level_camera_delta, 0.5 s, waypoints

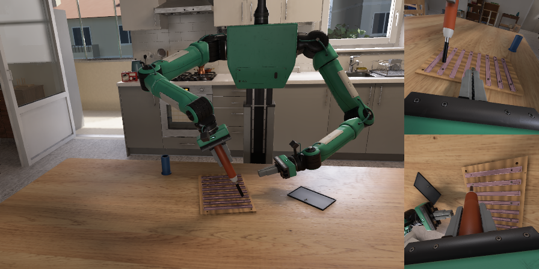R 64 427 971, 40 92 2, -92 40 -4, 29. L 213 526 1061, -97 21 -12, -13 -1 99, 2. Base. Camera 606, -1 32 95, 100 4 0

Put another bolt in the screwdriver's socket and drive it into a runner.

R578423533498500539471 L500500500500500500498 B500500500
